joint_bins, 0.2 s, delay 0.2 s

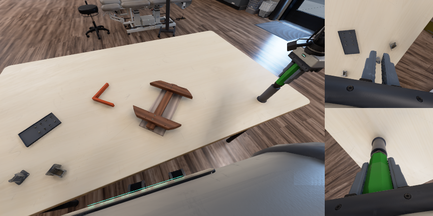R joints 89 81 -97 54 -86 84 -101, 364 -661 155, 0 0 -100, 96 -27 0, 33. L joints 102 62 -73 105 -76 115 -22, 391 300 352, 0 0 -100, -94 -35 0, 12. Torso joints 403. Base. Head -15 55. Camera 110 -19 505, 55 -15 -82, -26 -97 0

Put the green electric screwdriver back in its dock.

127 127 128 125 130 128 126 140 128 128 128 128 128 128 128 27 128 128 128 128 128 128
